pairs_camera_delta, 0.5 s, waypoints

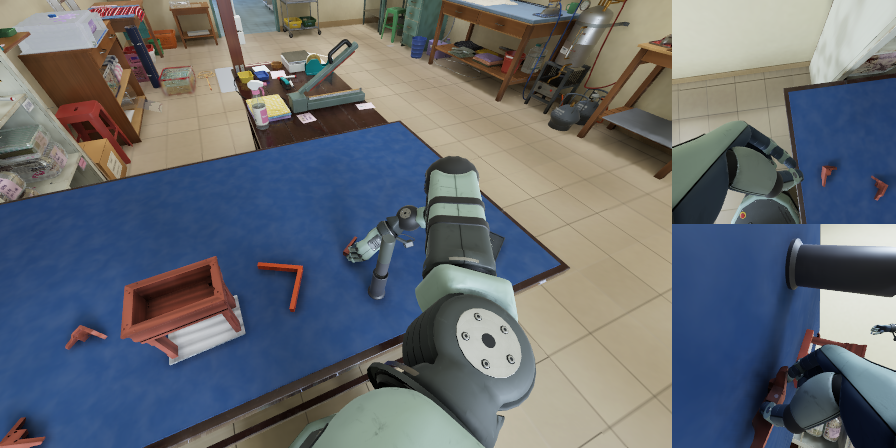R 48 87 812, -60 19 78, -54 62 -57, 13, tips 13 22 104, 13 56 105, 5 38 53, -8 36 47. L -698 303 134, 20 -14 97, 43 -87 -22, 0, tips 13 -32 104, 14 -47 105, 5 -37 62, -8 -34 56. Base. Head -47 48. Camera 1438, 0 -67 -74

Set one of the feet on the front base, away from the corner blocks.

R: position x=+1 y=-20 z=-16 rotation rx=-7.4 ry=+4.5 rz=+4.2 grip=-13 thumb thumb_x=+1 thumb_y=+13 thumb_z=-3 index index_x=+2 index_y=-13 index_z=-4 middle middle_x=+0 middle_y=+0 middle_z=+0 ring ring_x=+0 ring_y=-1 ring_z=+0 | L: position x=+0 y=+0 z=+0 rotation rx=-0.3 ry=+0.0 rz=+0.1 grip=+1 thumb thumb_x=+0 thumb_y=+0 thumb_z=-1 index index_x=+0 index_y=+0 index_z=+0 middle middle_x=+0 middle_y=+0 middle_z=+0 ring ring_x=+0 ring_y=+0 ring_z=+0 | base forward=+0 left=+0 turn_left=+0.0 | head pan=+0.1 tilt=+0.0
